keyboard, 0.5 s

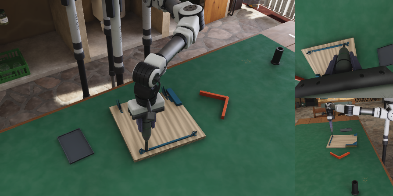R -3 745 680, 0 100 0, -92 0 -39, 35. Base. Camera 896, 0 67 74, 100 0 0

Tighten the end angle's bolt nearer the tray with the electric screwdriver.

> x35
